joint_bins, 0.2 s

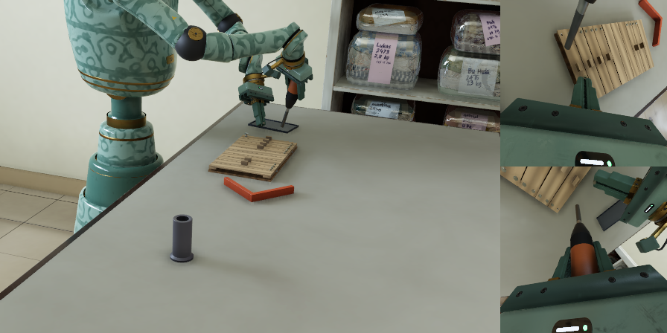R joints 57 6 -53 63 92 -88 10, 540 38 178, 2 53 -85, -83 48 29, 37. L joints 41 35 -75 99 50 -46 -133, 435 50 66, 35 -53 -77, -56 -78 28, 2. Torso joints 399. Base. Camera 902 -1881 643, -23 91 -34, 96 27 6

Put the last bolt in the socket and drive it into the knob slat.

132 121 136 105 155 117 124 0 113 137 135 143 94 121 145 9 128 128 128 128
